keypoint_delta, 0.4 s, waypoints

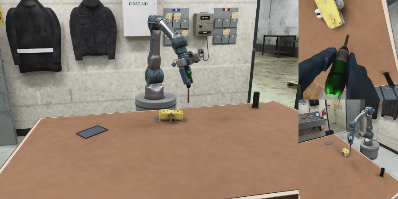R 245 322 1468, 26 94 -19, 62 -1 78, 30. Base. Camera 550, -1 28 96, 100 2 0

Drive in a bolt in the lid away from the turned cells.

R452509487510499519475501471 B500500500
